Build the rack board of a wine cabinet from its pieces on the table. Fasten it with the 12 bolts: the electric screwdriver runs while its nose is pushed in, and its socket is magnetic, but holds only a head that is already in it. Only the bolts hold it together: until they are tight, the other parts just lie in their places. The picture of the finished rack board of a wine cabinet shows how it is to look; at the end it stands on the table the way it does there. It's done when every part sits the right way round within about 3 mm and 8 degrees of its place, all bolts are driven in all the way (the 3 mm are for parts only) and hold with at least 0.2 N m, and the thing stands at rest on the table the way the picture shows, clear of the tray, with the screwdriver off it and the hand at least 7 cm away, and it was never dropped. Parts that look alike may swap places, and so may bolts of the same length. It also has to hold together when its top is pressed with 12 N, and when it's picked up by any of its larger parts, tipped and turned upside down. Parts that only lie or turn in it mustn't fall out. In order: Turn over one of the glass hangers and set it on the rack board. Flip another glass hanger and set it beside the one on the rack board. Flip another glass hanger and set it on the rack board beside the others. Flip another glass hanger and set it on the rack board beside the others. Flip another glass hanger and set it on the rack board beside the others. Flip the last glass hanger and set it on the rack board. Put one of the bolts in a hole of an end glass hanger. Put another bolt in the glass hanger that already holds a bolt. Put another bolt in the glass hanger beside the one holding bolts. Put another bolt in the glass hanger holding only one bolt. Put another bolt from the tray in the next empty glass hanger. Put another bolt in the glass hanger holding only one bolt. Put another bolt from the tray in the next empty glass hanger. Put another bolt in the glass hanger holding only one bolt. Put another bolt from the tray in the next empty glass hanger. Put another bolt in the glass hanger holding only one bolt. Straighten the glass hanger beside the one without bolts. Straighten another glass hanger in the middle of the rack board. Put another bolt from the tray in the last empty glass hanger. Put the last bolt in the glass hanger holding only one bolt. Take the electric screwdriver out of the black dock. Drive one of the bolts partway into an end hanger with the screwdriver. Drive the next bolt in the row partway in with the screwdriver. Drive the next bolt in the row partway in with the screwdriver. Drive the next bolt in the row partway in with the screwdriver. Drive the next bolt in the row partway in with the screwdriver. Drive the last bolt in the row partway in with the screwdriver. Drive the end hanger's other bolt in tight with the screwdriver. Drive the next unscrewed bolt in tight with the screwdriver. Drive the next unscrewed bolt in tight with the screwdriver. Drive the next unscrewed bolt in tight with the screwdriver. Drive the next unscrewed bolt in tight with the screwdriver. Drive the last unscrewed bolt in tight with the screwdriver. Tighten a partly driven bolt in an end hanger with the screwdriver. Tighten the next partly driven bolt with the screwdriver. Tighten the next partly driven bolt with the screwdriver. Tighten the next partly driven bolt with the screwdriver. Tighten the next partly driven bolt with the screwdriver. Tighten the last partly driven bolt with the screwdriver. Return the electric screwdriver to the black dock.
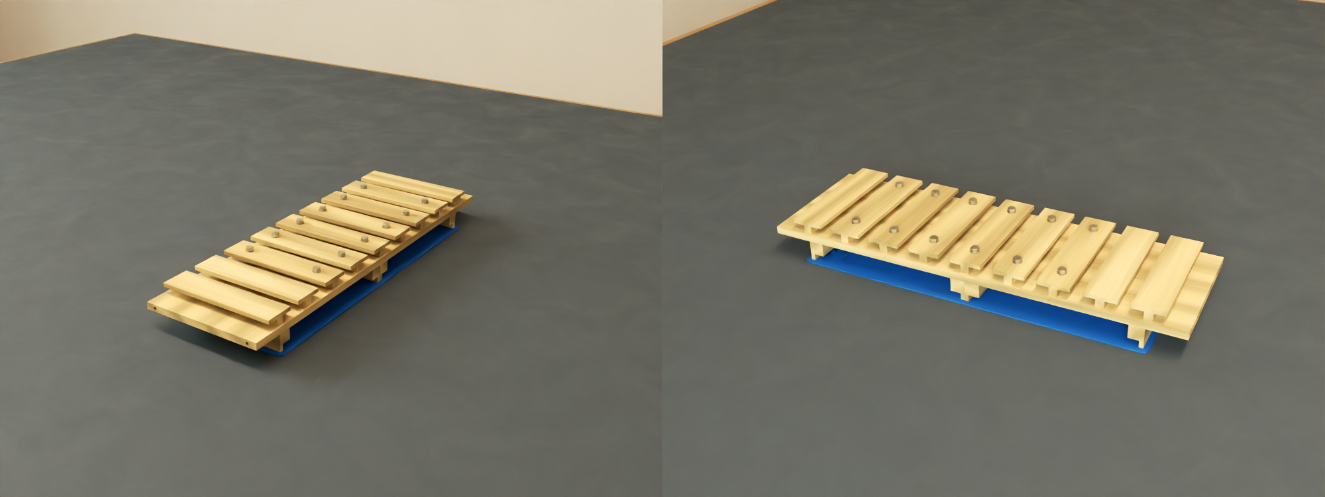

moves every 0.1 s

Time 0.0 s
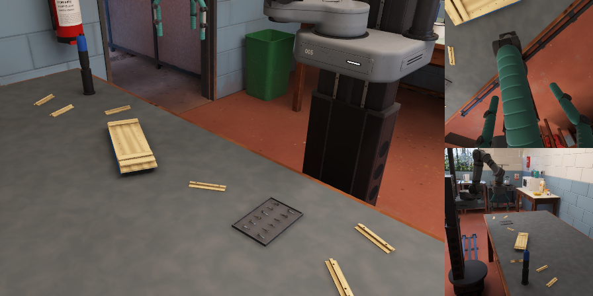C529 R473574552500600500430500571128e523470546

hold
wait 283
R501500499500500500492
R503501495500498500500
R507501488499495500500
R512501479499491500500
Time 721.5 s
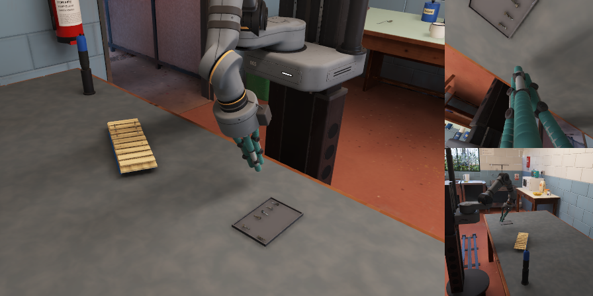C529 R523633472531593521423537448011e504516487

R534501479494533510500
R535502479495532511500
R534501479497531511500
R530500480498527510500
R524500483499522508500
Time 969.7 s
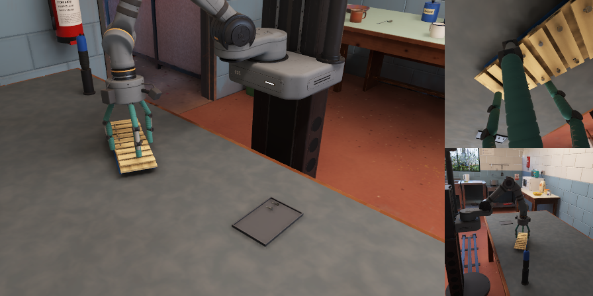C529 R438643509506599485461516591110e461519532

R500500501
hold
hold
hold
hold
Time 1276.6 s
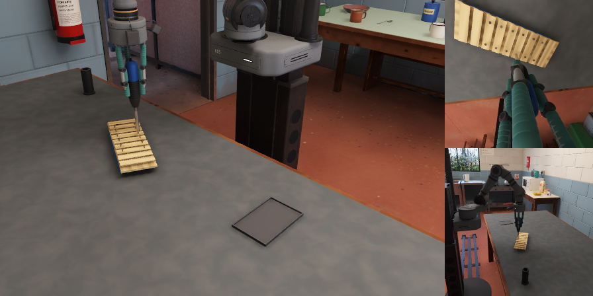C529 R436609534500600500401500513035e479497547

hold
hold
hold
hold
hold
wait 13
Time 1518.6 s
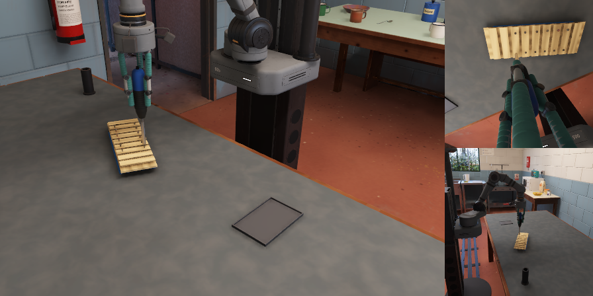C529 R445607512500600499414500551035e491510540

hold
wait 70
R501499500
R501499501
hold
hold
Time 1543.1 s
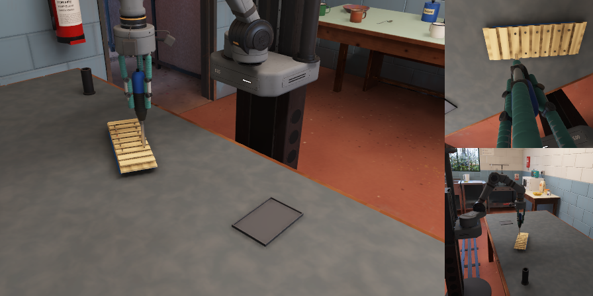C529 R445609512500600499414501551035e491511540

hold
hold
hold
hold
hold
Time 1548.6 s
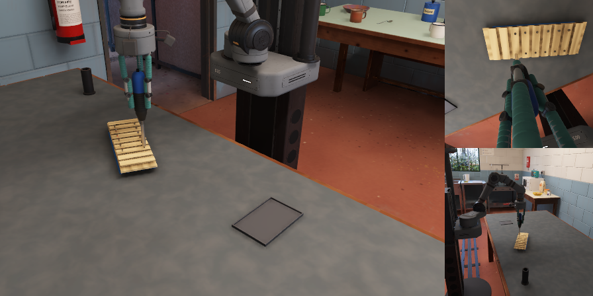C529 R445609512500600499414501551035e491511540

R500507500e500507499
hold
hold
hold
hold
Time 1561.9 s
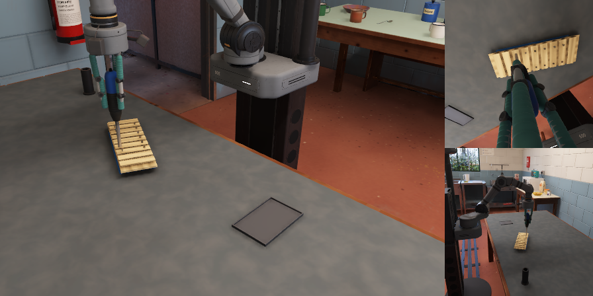C529 R429607507500600500424500565035e478518536

R503500501500512499500
R502500501501507499500
hold
hold
hold
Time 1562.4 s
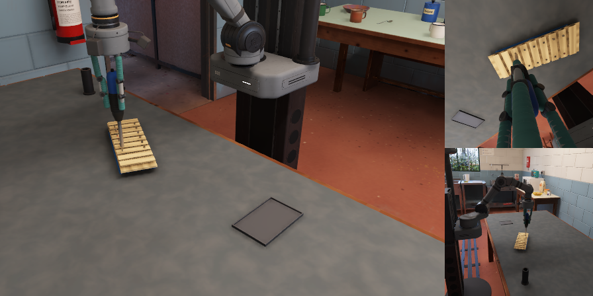C529 R430607507501600501432500573035e478518536

hold
hold
hold
hold
hold
hold
hold
hold
hold
hold
hold
hold
hold
hold
hold
hold
hold
hold
hold
hold
hold
hold
hold
hold
hold
hold
hold
R499499499
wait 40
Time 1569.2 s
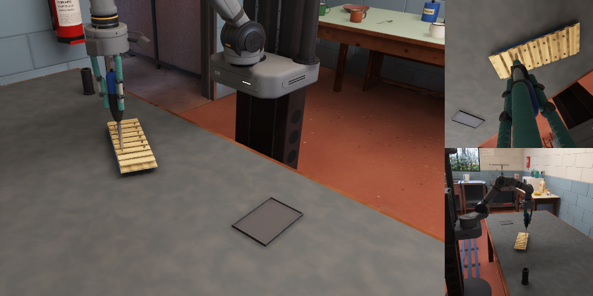C529 R429607507501600501432500573035e478518536

R500501500e502504501
R500504500
hold
hold
hold
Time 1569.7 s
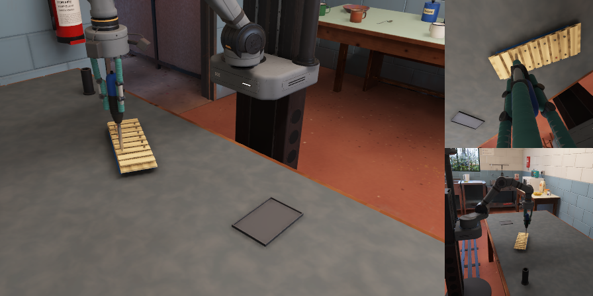C529 R429608507501600501432500573035e478520535

hold
hold
hold
hold
hold
hold
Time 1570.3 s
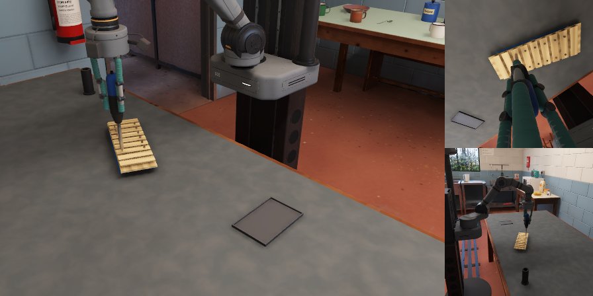C529 R429608507501600501432500573035e478520535

R500500500
hold
hold
hold
hold
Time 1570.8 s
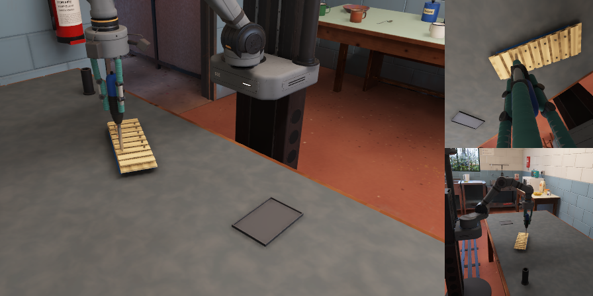C529 R429609506501600500432500573035e478520535

hold
hold
R500499501500500501500
hold
hold
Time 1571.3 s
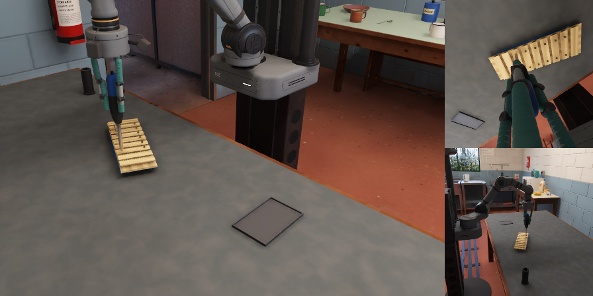C529 R429609507500600500432500573035e478519536

hold
hold
hold
hold
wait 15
R501499499
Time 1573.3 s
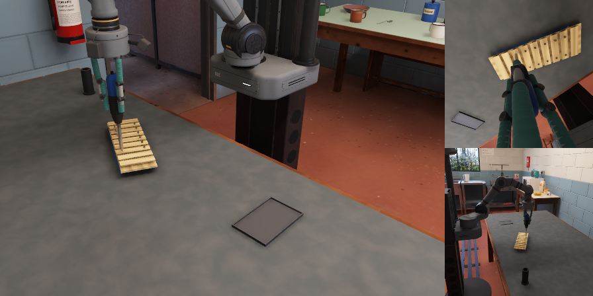C529 R429609507500600500432500573035e478519536

R502499498
hold
hold
hold
hold
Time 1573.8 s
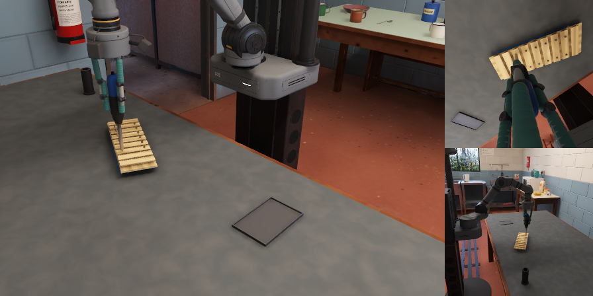C529 R430609506500600501432500573035e479519535

hold
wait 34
R500500500
Re500504500
hold
R501500500
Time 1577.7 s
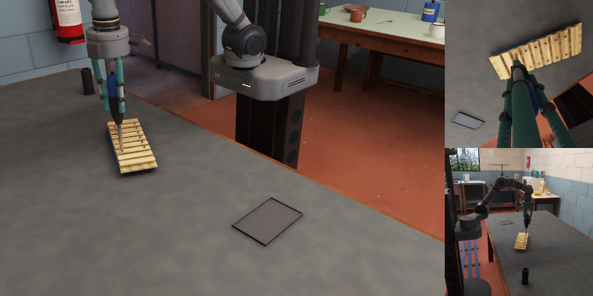C529 R430609506500600501432500573035e479521535

hold
hold
R500500500500500499500
hold
hold
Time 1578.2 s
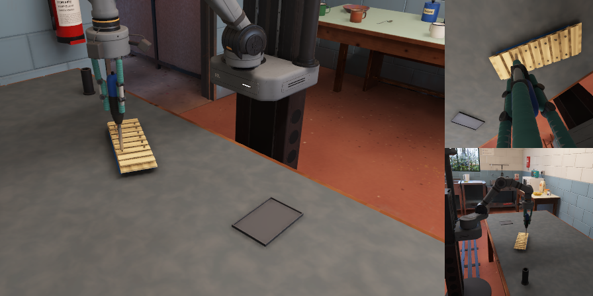C529 R430609506500600501432500573035e479520535

hold
hold
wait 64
R501503500
R501506500e500506500
R500507500
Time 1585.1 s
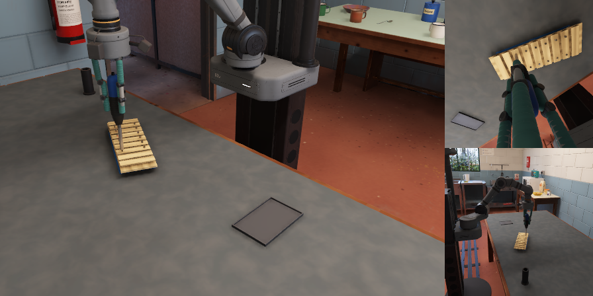C529 R430609506500600500432500573035e479521535

R500505500
hold
hold
hold
hold
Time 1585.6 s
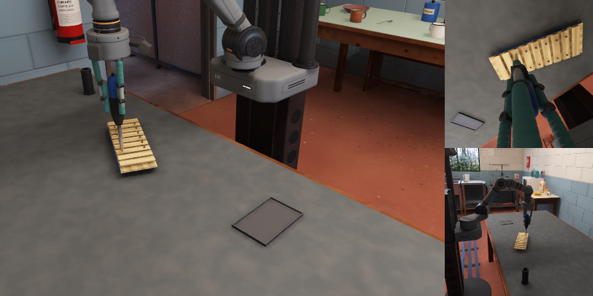C529 R430610506500600500432500573035e479522535

hold
hold
hold
hold
hold
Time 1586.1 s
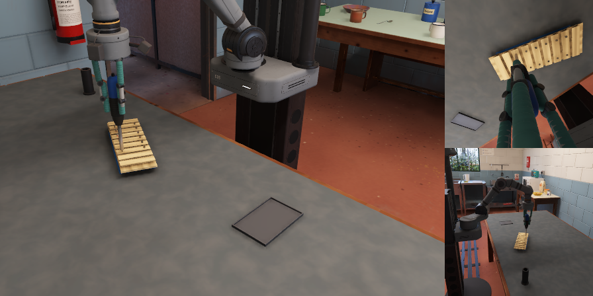C529 R430610506500600500432500573035e479522535

hold
hold
hold
hold
hold
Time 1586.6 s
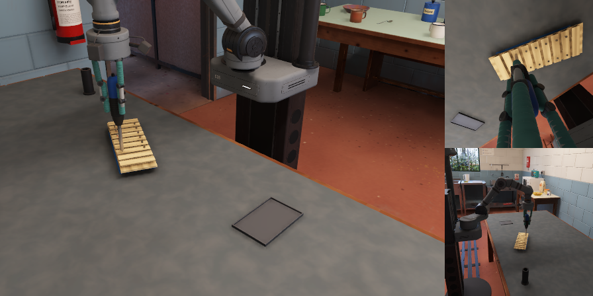C529 R430610506500600500432500573035e479522535

hold
hold
hold
hold
hold
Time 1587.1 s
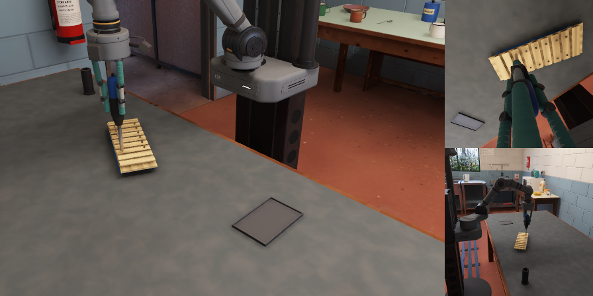C529 R430610506500600500432500573035e479522535

hold
hold
hold
hold
hold
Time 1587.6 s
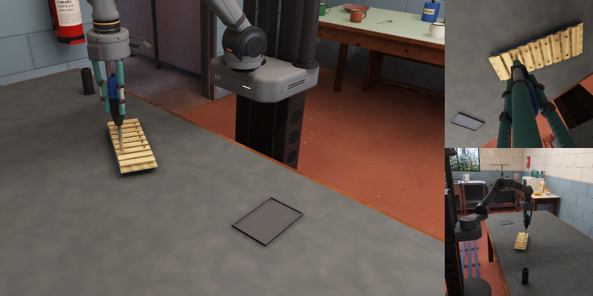C529 R430610506500600500432500573035e479522535

hold
hold
hold
R501503500
R501504500
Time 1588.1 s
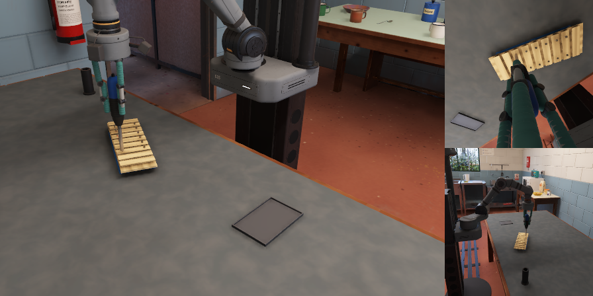C529 R430610506500600500432500573035e479522535

R500504500
R500504500
R500504500
hold
R501504500
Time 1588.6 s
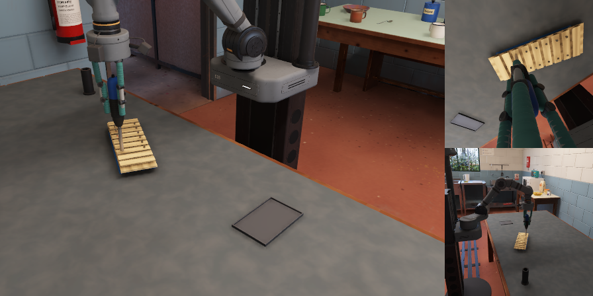C529 R430611506500600500432500573035e479522535

hold
R500504500
R500505500
hold
hold
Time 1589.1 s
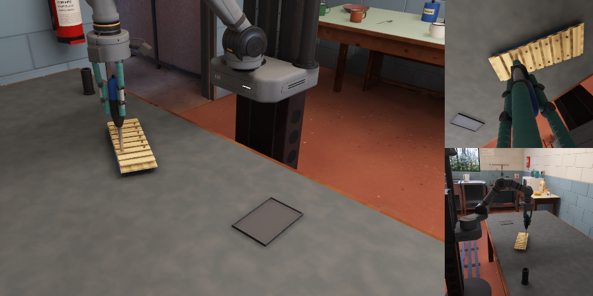C529 R430611506500600500432500573035e479522535

hold
hold
hold
R501504500
R501505500
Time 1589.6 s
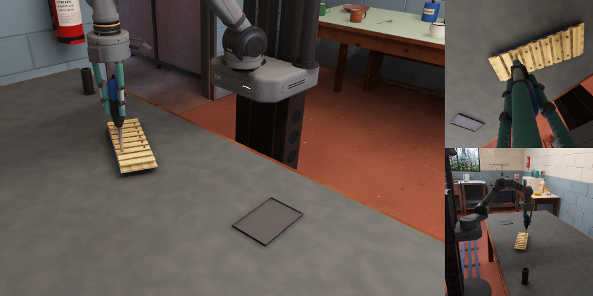C529 R430611506500600500432500573035e479522535

hold
hold
hold
hold
hold
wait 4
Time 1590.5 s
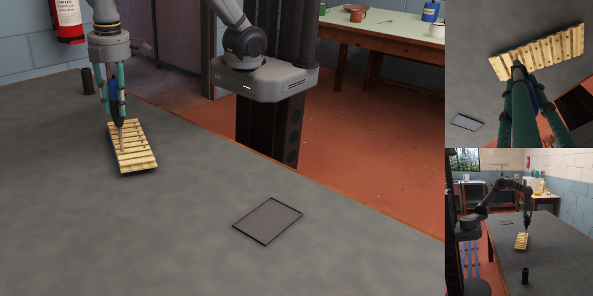C529 R430611506500600500432500573035e479522535

Re488489508
hold
hold
hold
hold
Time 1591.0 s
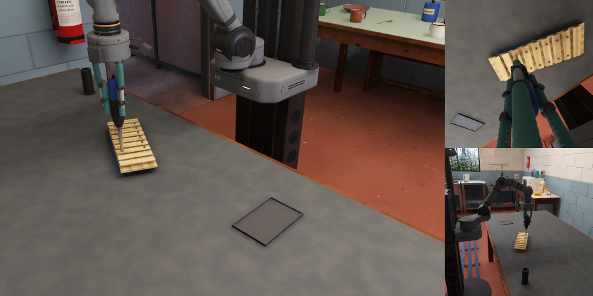C529 R430611506500600500432500573035e476519538

hold
R500504500
hold
hold
hold
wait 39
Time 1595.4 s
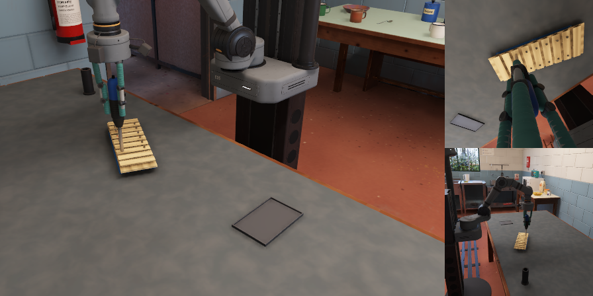C529 R430611506500600500432500573035e476519538

R501504500500497499500
R501504500500493499500
R500495500500494499500
R500482500
R500481500
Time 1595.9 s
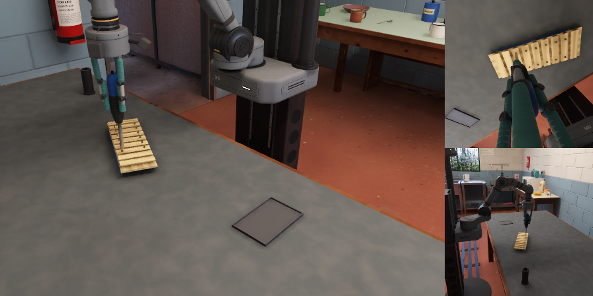C529 R430607506501600500427500568035e476518538

R500486500
R498495502
R495500506500501500500
R492502512500503500500
R491502515499504500500
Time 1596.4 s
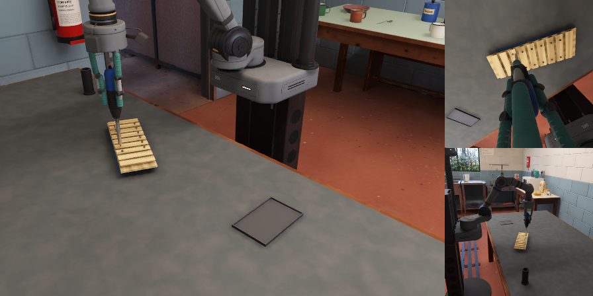C529 R428606510501600500429501570035e476518540

R491501515500504500500
R492502513500503500500
R495502508
R498500504
hold
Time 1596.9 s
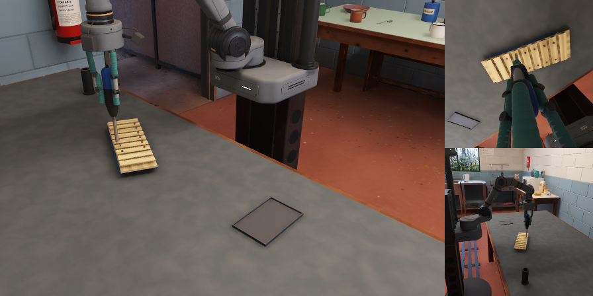C529 R425607514501600499431501573035e474517543

hold
hold
hold
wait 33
R502499500500496501500
R504500500500490501500
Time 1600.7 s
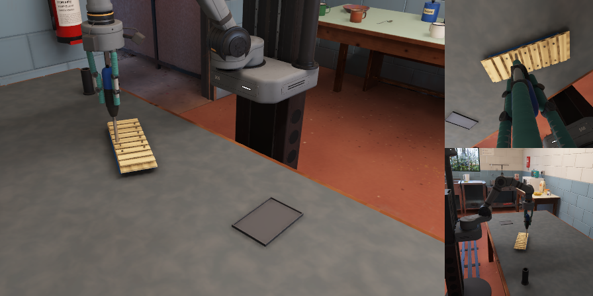C529 R425607514500600500428501570035e474517543

R506500500500486501500
R506500500500485501500
R505499500500488500500
hold
hold
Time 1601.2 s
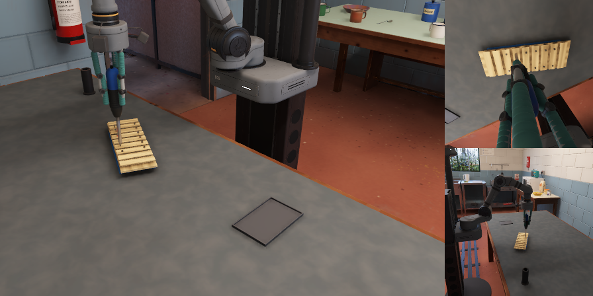C529 R427607514500600500416500555035e476516543

hold
hold
hold
hold
hold
hold
hold
hold
hold
hold
hold
hold
hold
hold
hold
hold
hold
hold
hold
hold
hold
R500499500
hold
hold
hold
hold
hold
hold
hold
R500499501
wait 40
R500500500
R500502500e501504499
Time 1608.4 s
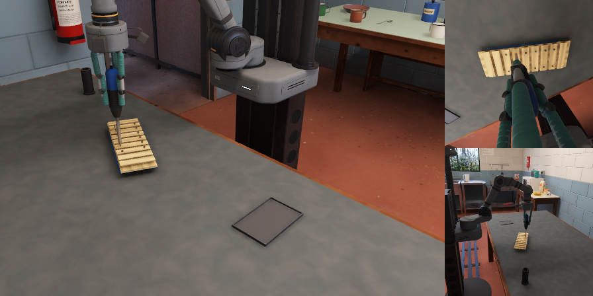C529 R427608514500600500417500555035e476516543

R500503500
hold
hold
hold
hold
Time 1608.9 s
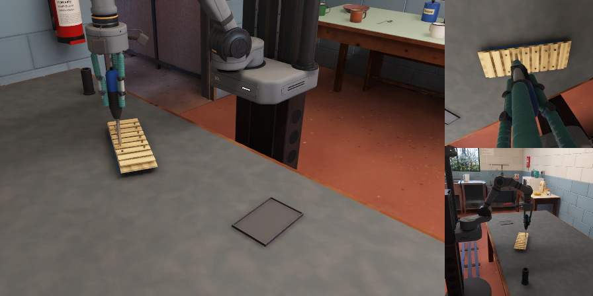C529 R427609514500600499417500555035e476517543

hold
hold
hold
R500499501
hold
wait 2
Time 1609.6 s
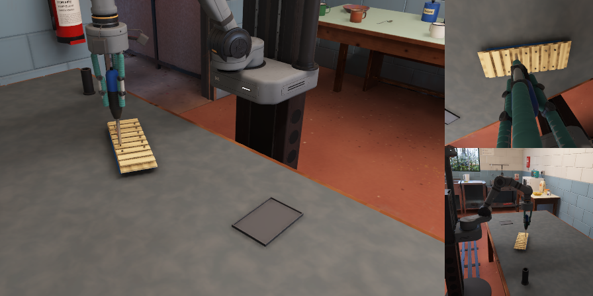C529 R427609514500600499417500555035e476517543

R500500500
hold
hold
hold
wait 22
R500500501
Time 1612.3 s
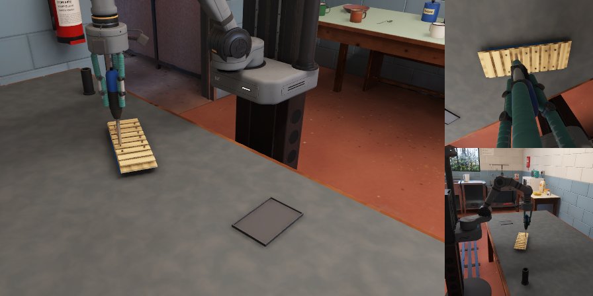C529 R427609514500600499417500555035e476517543

R500504501e501506500
R500506500
R500505500
hold
hold
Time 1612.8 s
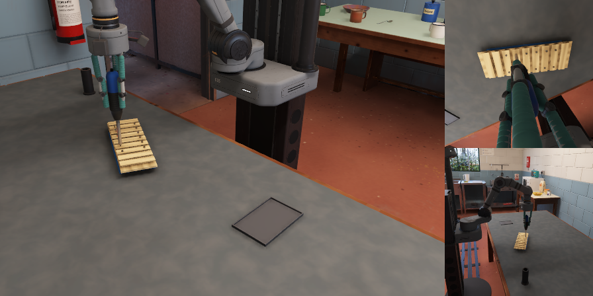C529 R427609514500600499417500555035e476519543

hold
hold
hold
hold
hold
